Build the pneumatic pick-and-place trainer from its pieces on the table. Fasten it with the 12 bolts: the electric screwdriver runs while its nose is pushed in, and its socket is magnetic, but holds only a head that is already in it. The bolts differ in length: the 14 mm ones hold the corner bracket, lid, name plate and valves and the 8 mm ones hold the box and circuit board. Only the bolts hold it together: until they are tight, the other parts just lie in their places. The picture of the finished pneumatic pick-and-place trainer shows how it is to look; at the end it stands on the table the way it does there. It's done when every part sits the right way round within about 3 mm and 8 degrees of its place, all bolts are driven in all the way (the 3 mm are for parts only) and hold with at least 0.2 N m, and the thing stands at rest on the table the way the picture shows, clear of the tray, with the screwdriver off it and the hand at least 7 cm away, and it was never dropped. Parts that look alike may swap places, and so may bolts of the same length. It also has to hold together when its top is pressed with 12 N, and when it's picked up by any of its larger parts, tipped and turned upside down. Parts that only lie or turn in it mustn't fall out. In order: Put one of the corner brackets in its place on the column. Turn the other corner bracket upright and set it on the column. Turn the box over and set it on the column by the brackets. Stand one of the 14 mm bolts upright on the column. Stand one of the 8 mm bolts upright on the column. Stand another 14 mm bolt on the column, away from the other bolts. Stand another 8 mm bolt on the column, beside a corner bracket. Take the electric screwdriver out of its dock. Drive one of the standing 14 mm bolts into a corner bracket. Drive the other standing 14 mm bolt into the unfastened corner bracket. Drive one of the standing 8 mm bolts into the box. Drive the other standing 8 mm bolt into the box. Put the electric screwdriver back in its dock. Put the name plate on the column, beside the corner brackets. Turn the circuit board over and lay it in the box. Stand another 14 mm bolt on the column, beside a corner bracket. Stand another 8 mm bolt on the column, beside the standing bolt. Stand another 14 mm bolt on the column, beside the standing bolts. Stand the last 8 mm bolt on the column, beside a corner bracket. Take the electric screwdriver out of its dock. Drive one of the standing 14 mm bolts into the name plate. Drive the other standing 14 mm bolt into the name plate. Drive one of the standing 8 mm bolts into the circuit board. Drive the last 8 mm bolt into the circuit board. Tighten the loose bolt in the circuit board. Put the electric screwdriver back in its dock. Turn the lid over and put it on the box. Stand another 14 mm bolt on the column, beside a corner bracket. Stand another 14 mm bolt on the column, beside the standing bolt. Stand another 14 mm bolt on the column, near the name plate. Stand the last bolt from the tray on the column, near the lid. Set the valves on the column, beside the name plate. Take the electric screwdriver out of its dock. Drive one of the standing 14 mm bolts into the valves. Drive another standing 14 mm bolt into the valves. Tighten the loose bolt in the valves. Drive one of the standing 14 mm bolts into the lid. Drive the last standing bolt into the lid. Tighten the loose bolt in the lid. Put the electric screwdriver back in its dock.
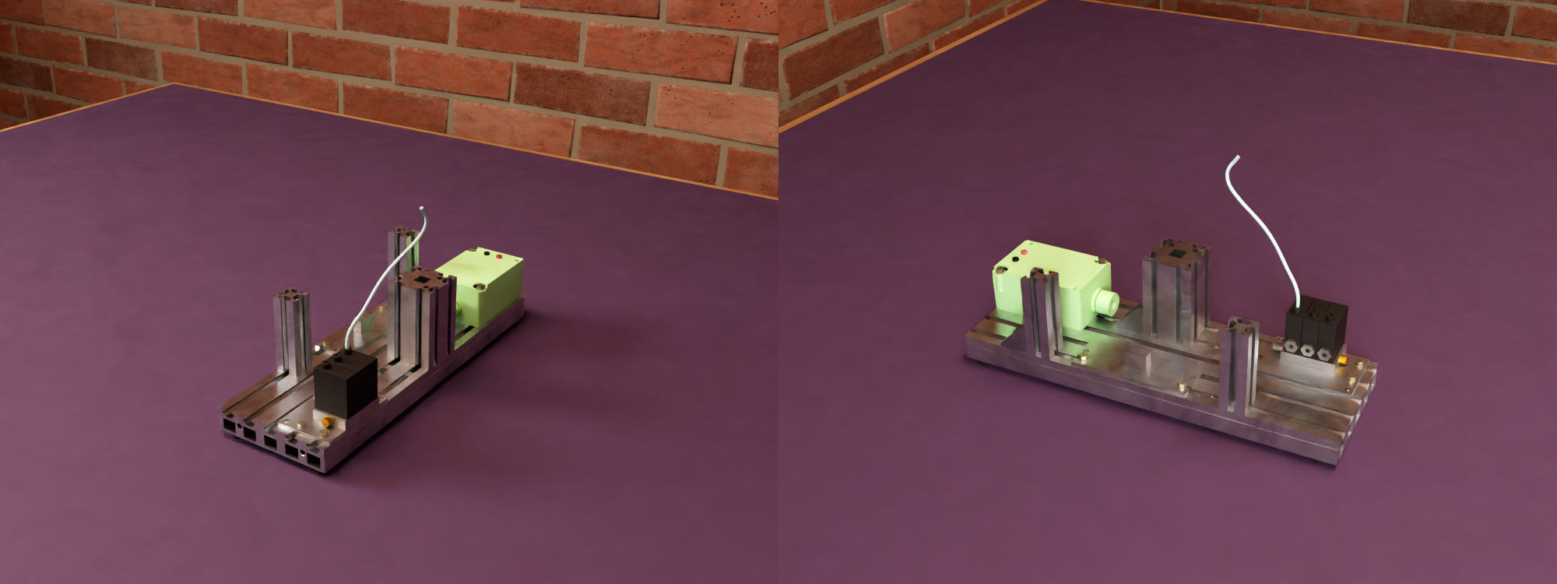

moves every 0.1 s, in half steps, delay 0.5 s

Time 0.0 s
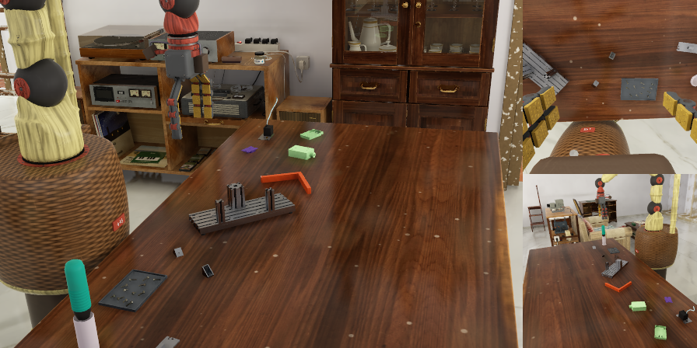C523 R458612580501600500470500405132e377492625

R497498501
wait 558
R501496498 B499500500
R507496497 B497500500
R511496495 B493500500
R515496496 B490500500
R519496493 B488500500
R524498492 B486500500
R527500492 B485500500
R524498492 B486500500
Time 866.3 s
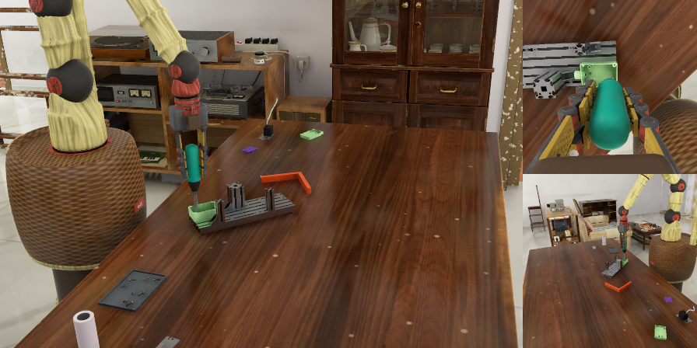C523 R448662641500600500409499459036e388513671

hold
R497506501
hold
R497506501
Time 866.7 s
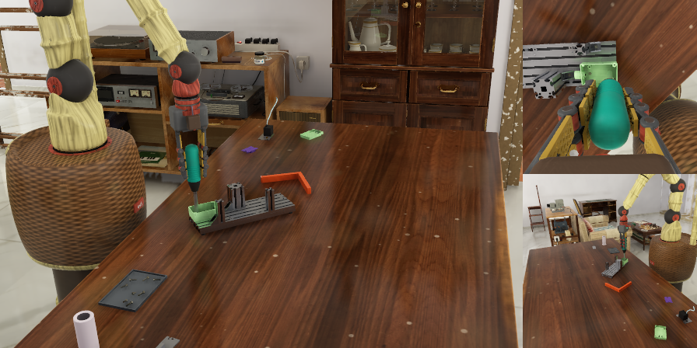C523 R448662641499600500409499459036e388513671

hold
hold
hold
hold
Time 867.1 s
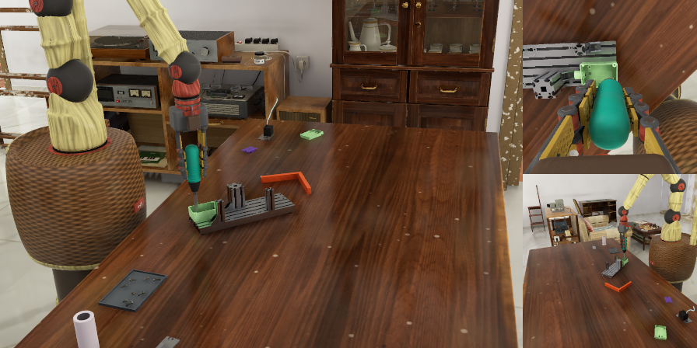C523 R448662641499600500409499459036e388513671

hold
hold
hold
R497506501
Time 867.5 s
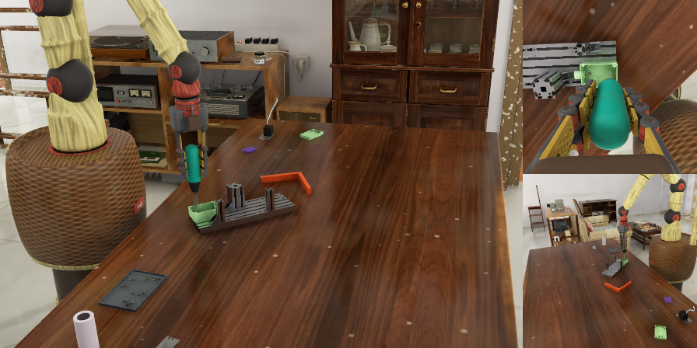C523 R448663641499600500409499459036e388513671

hold
hold
hold
hold
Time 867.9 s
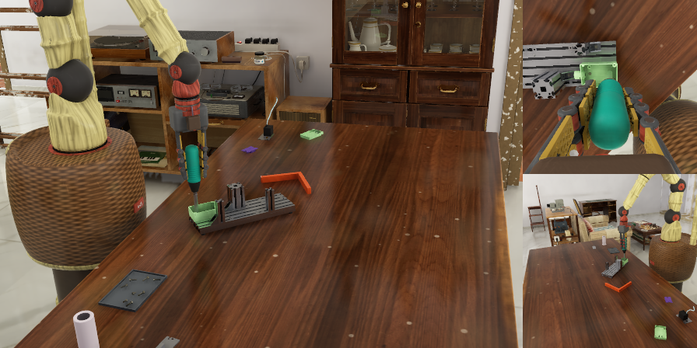C523 R448663641499600500409499458036e388513671

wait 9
R497490501
R499468502
R521460512
R548460522
R554482524
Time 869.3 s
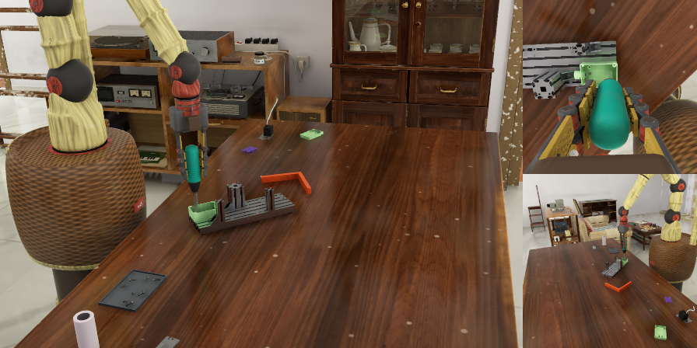C523 R448663641499600500409499459036e388513671

R541504518501500498500
R521510509
hold
hold
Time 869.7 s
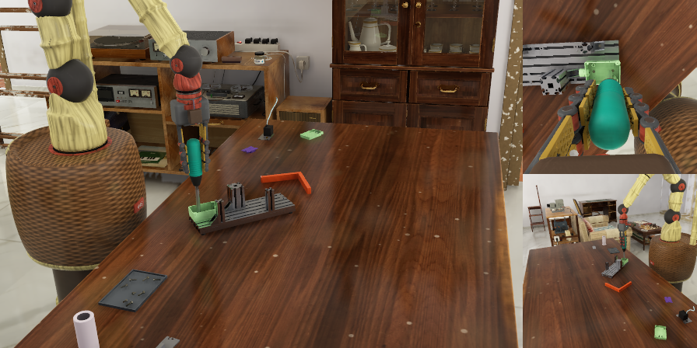C523 R453657643500600500409499459036e387512673

hold
hold
hold
hold
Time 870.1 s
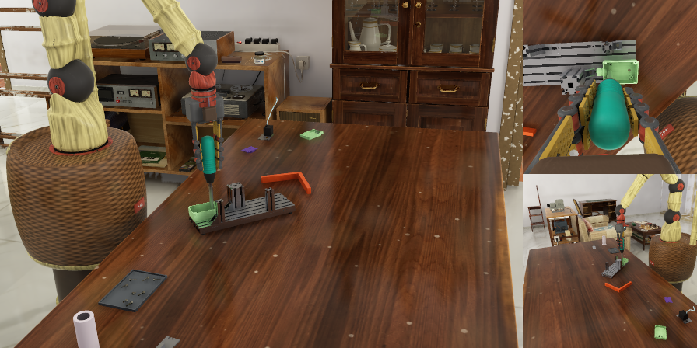C523 R459658646500600500409500459036e391513673

hold
hold
hold
hold
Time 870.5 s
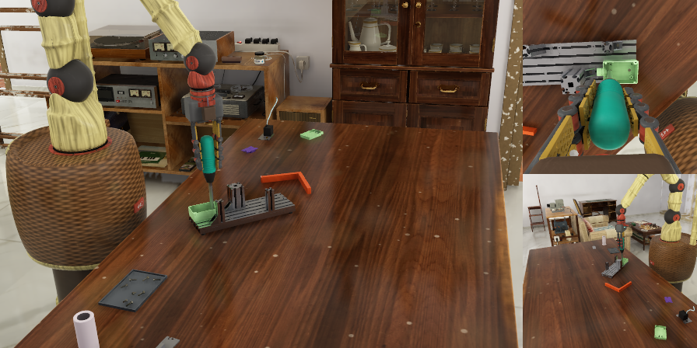C523 R459658646500600500409500459036e391513673

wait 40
R497496501
R497500501
R496506499
R496510499
R496510499
R497508501
R498508499
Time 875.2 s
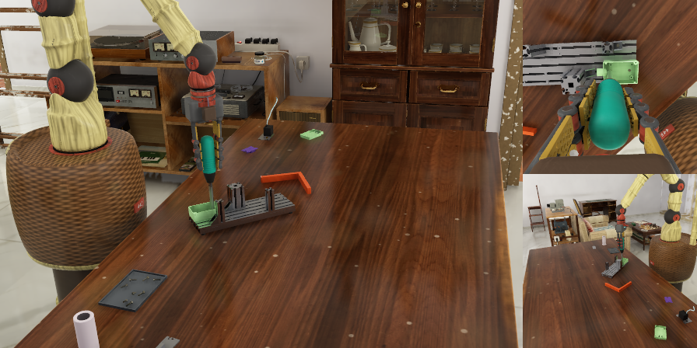C523 R459659646500600500409500459036e391513673

R497508501
R498510499
hold
hold
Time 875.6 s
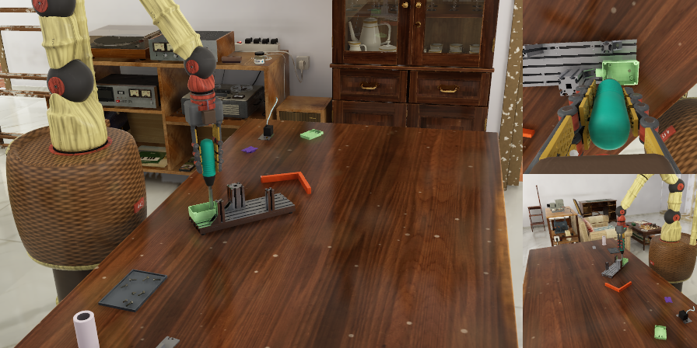C523 R458661646500600500409500459036e393514672

R497504501
R497506501
hold
hold
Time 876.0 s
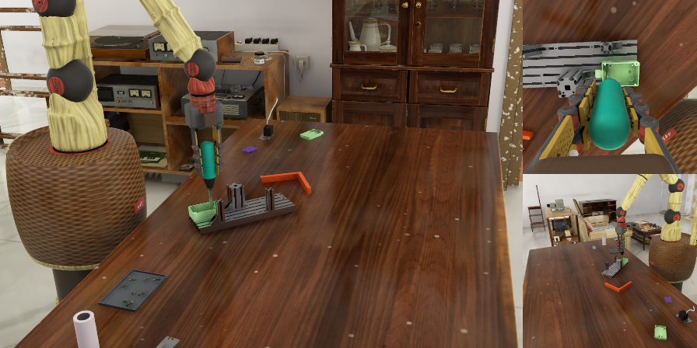C523 R458663646500600500409500458036e394515672

R497508501
hold
R497506501
hold
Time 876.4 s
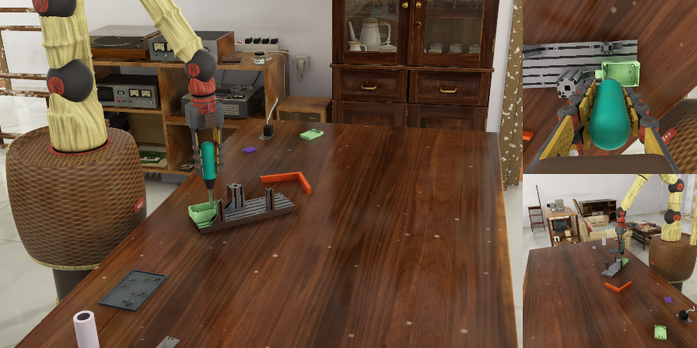C523 R458663646500600500409500459036e394515672

hold
hold
hold
R497508501
hold
hold
R497506501
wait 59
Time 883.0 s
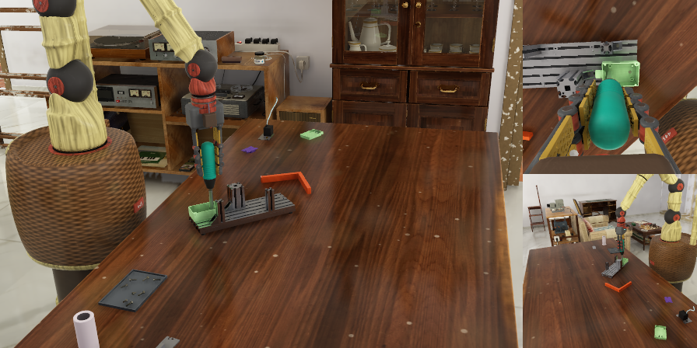C523 R458663646499600500409499459036e394515672

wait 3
R496500499
R496488499
R496470499
R496452499
R492438487
R482444462500504500500
R472456434500510500500
R467460416500516500500
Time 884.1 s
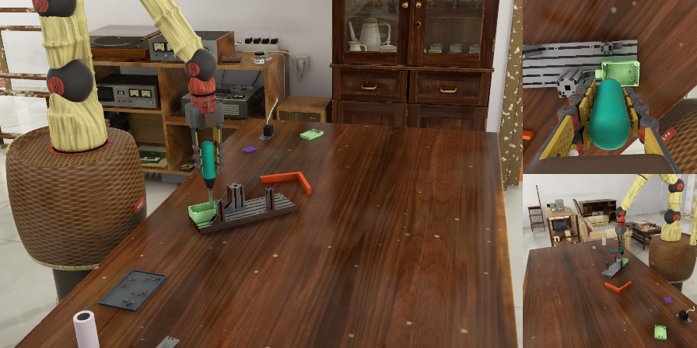C523 R458661646500600500409500459036e392514672

R462462405499520502500
R462466401499522502500
R462472398499520502500
R464476399499520502500
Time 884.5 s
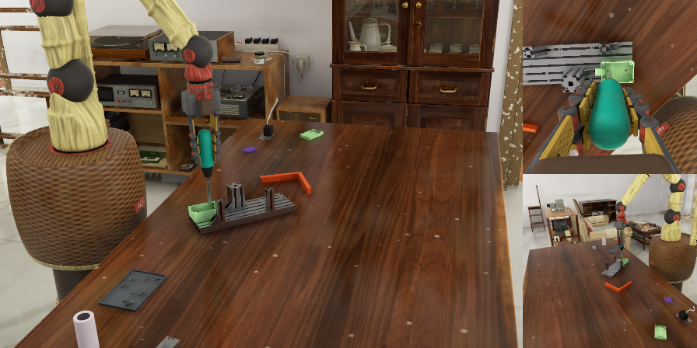C523 R456651641501600500408501460036e385510673

R465474398497522501500
R465476400497522501500
R464474402497520501500
R466474403497520501500
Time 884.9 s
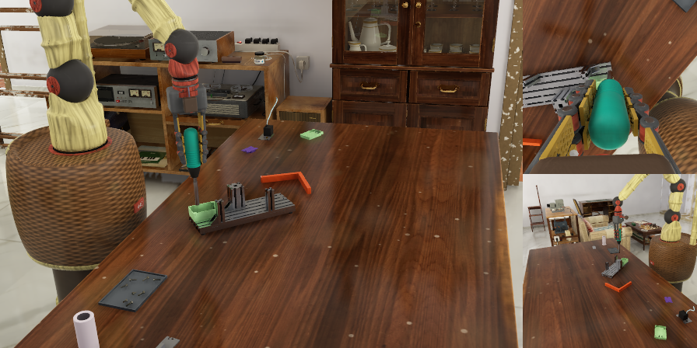C523 R448644619501600501403501475036e382510668

R469472398497520501500
R470474394499520502500
R468476393499522502500
R464476395497522501500
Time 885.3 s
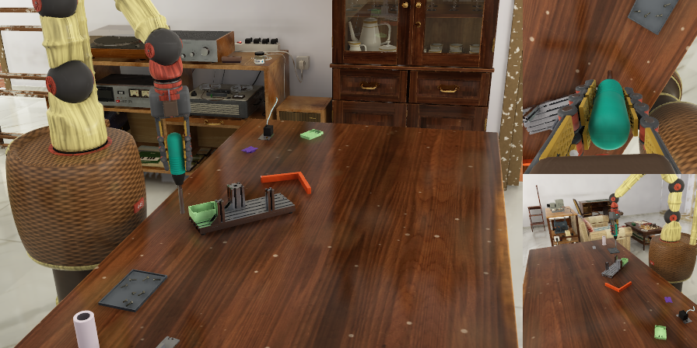C523 R442641601501600501401501488036e382511661

R459478399497520501500
R456476399497520501500
R458478400497520501500
R458484400497522501500
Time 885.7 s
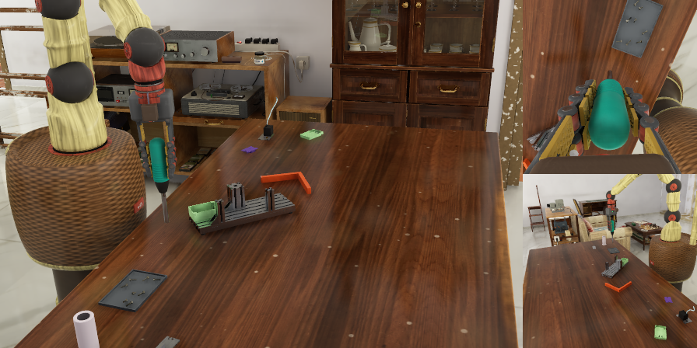C523 R436636579500600501400500502036e383513650

R460488401497522501500
R462492398498520499500
R465494398498520499500
R465498400497520501500
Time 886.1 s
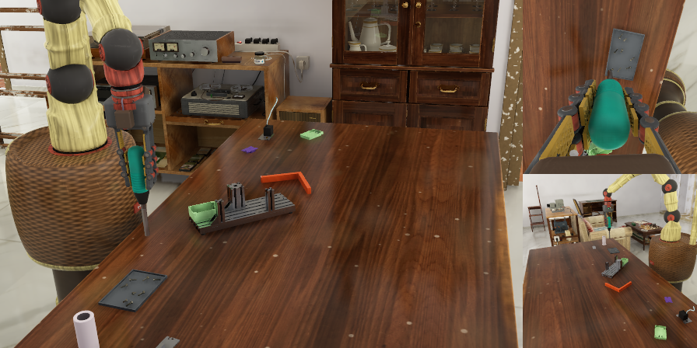C523 R427632554500600501402500519036e382517639

R463500404497520501500
R462500405497518501500
R463502408497516501500
R466508413
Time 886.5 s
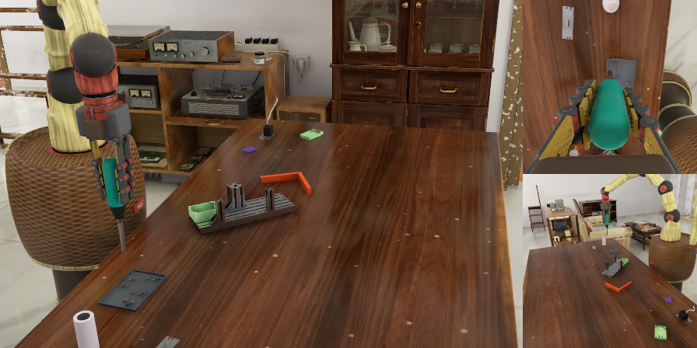C523 R419631533501600501406501533036e382525624

R474512430
R485514464
R496512492
R500502507
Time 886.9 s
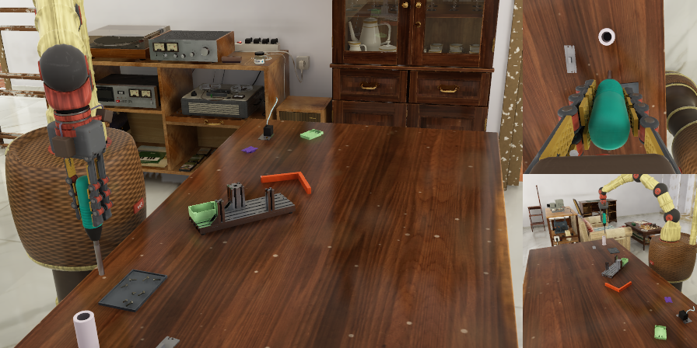C523 R412632515500600501410500544036e381535610

hold
hold
hold
hold
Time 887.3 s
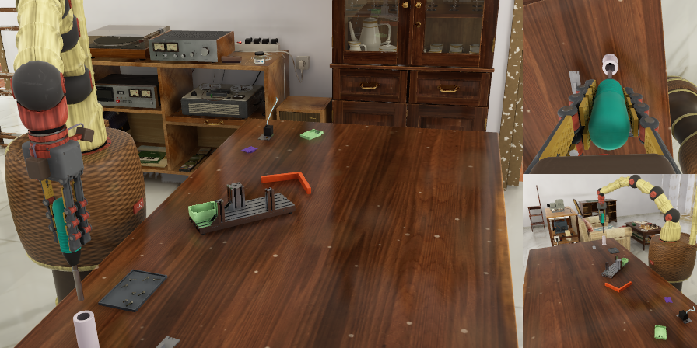C523 R408637502500600500411500547036e380543603

hold
hold
hold
hold
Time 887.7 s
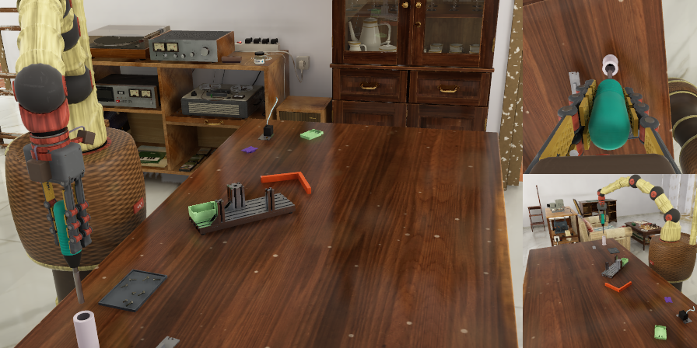C523 R408636503500600500411500546036e380543603

hold
hold
hold
hold
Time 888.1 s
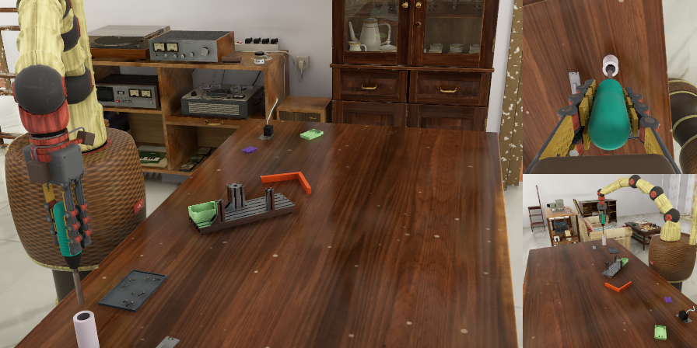C523 R408637503500600500411500546036e380543603

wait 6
R498496503
R497510505
R497528505
R497552505
R498568503
R501578503
R503574499
R502562501
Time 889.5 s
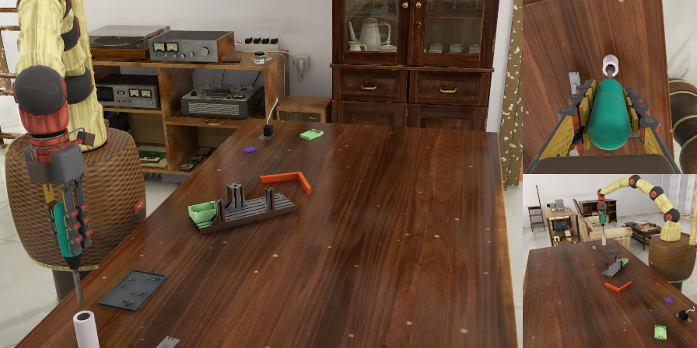C523 R408640503500600500411500546036e380544602

R498550503
R495532504
R494520506
R497508505
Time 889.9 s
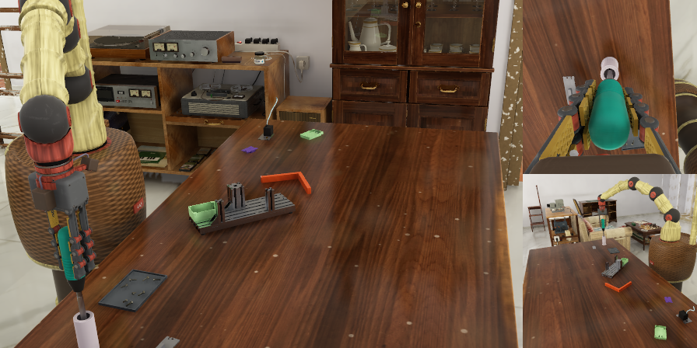C523 R408654503500600500411500546036e381550599

hold
hold
hold
hold
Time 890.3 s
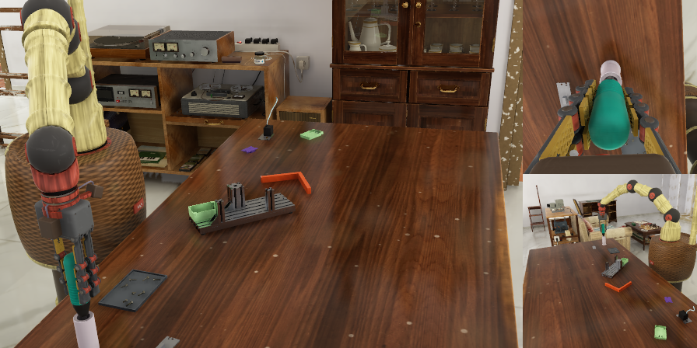C523 R408665503500600500411500546036e381553597

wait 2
R499494502
R499496502
R499498502
R496500502
hold
R496498502
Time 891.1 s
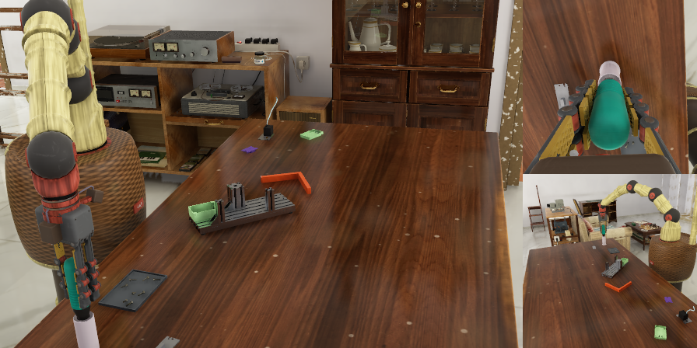C523 R408666503500600500411500546036e381554597

R496500502500500500500
hold
R496492502
hold
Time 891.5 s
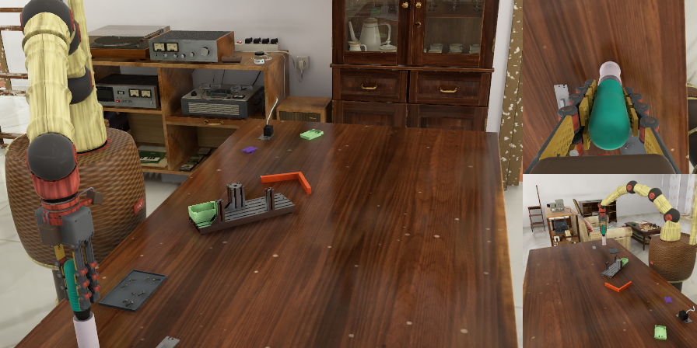C523 R408667503500600500411500546036e381554596

hold
hold
hold
hold
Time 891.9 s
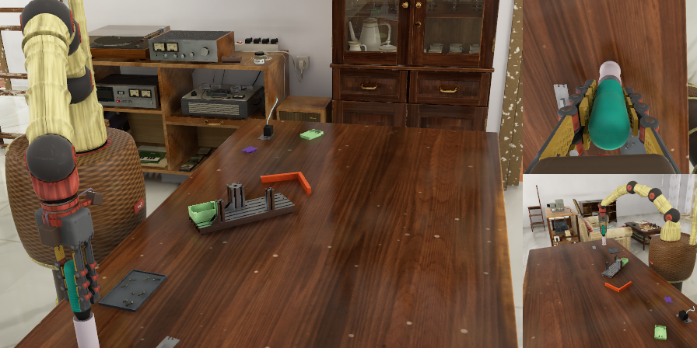C523 R408667503501600500411501546036e381555596

hold
hold
hold
R496494502499500502518
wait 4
R498496503
hold
hold
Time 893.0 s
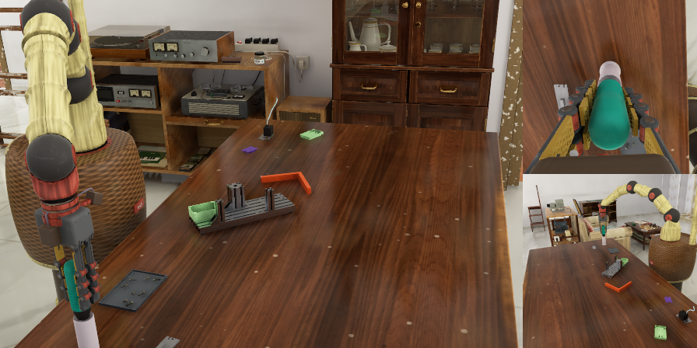C523 R408667503501600500411501546036e381554596

hold
hold
hold
hold
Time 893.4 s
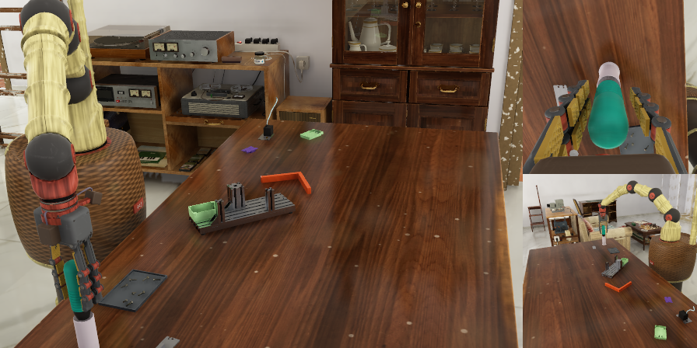C523 R407667503500600500411500546054e381554596

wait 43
R499490502
R501476503
R501458503
R499442504
R498432503
R497426501
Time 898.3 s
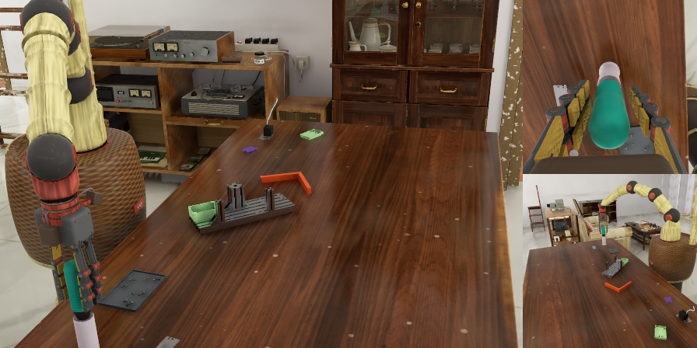C523 R407666502500600500411500546054e381554596

R497426501
R498426503
R508420506500500500492
R523406505
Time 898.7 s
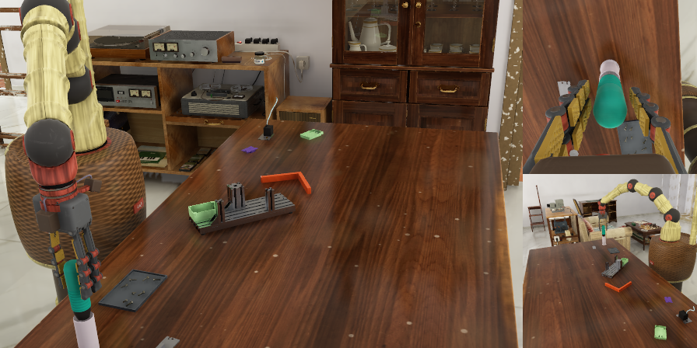C523 R408656503500600500411500546054e381550599

R544422505500500500484
R566466505
R578522506502500501478
R579562507
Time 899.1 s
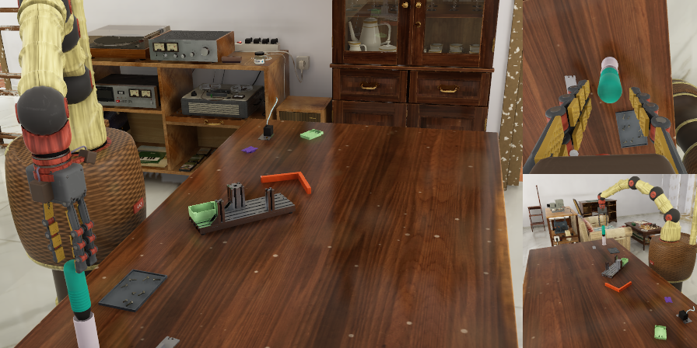C523 R409639503500600499411501546054e380544602

R569582508500500500489
R557590511
R550594511
R548600508498500499500
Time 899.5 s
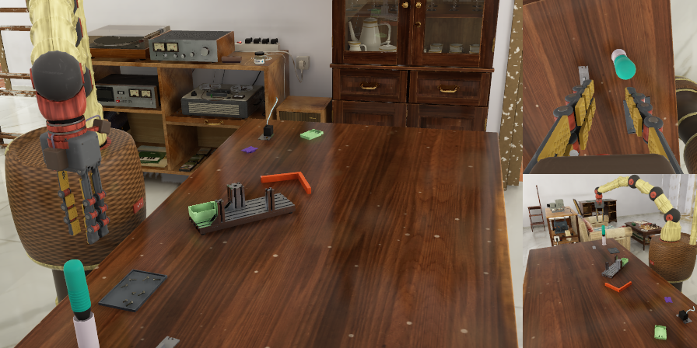C523 R422636503499600500411500546029e386545602

R543604504
R536608504
R523604505
R514596504
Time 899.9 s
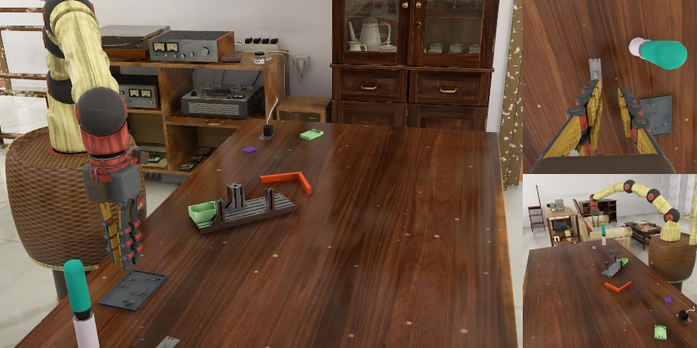C523 R433652504499600500411499546023e394554599

R505574503
R502548504
R501520503
R498506503
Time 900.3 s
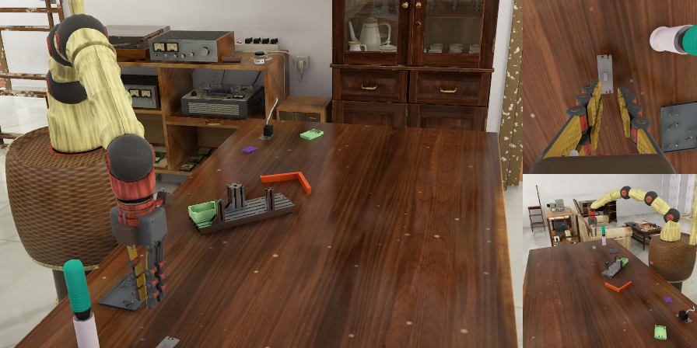C523 R441675505499600500411499546023e400567595

hold
hold
hold
hold
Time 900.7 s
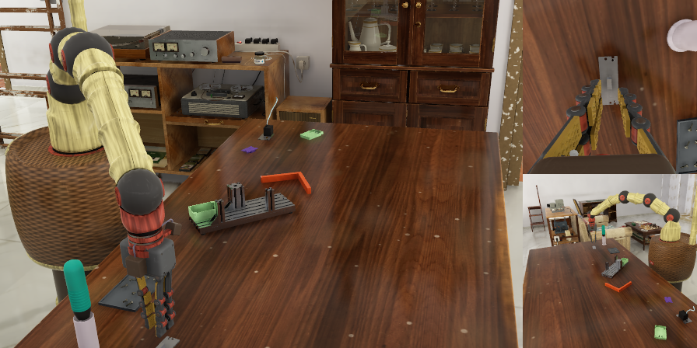C523 R443686505499600500411499546022e401573593

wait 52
R499506502
R497526501497498501500
R496540502
R498538503
R501528503
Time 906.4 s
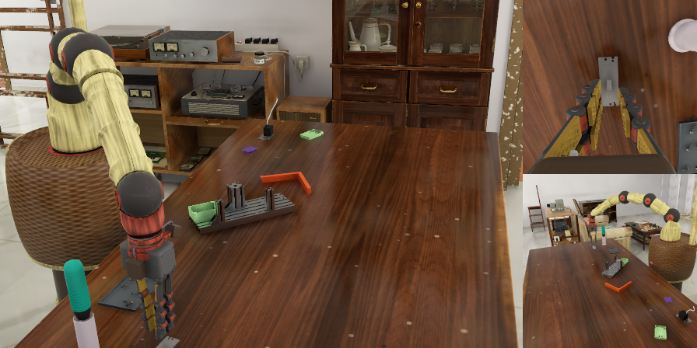C523 R442687505499600500411500546023e401574593

R501522503
R501512503
hold
hold
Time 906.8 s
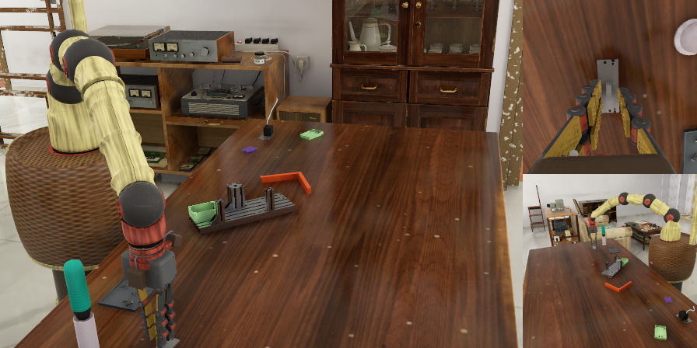C523 R442695505499600499411500546023e402578592

R498496503500500500478
hold
hold
hold
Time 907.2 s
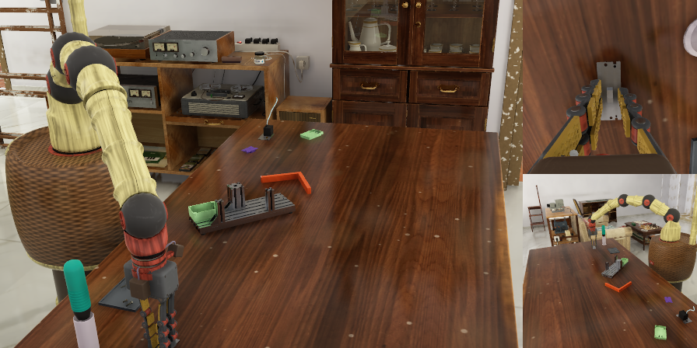C523 R443698505499600499411500545023e402580591

hold
hold
hold
hold
hold
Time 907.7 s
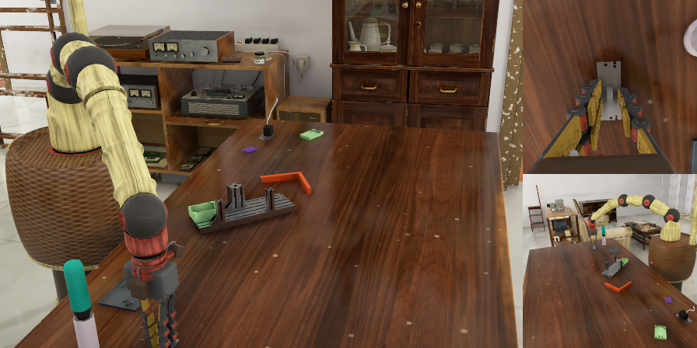C523 R443698505499600499411500545022e402580591

hold
hold
hold
hold
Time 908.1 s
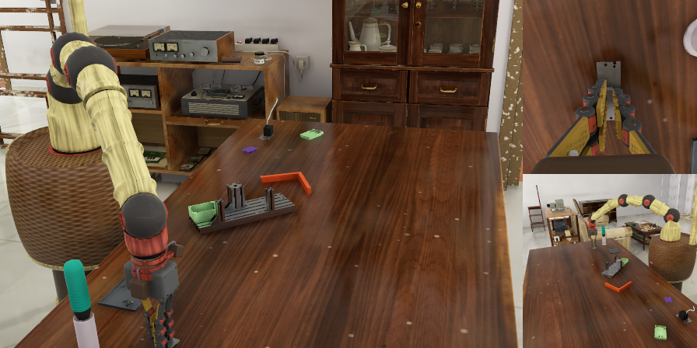C523 R443698505499600499411500545007e402580591

hold
hold
hold
hold
